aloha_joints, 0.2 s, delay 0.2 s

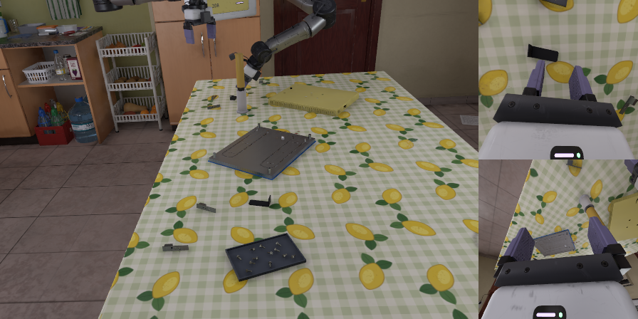R joints 90 63 -87 129 92 -92 48, 401 -270 309, 0 0 -100, -31 95 0, 94. L joints 69 17 -115 110 82 -42 -42, 278 -50 55, -36 -41 -84, -76 66 0, 44. Torso joints 370. Base. Camera 1793 -809 571, -80 38 -47, 46 89 -6
[1.212, 0.305, -2.002, 1.916, 1.431, -0.739, -0.729, 0.47, 1.564, 1.098, -1.515, 2.244, 1.602, -1.612, 0.832, 1.00, 0.370, 0.000, 0.000, 0.000]

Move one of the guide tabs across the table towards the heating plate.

[1.230, 0.219, -1.966, 1.814, 1.538, -0.770, -0.802, 0.47, 1.561, 1.099, -1.517, 2.244, 1.599, -1.610, 0.832, 1.00, 0.371, 0.000, 0.000, 0.000]
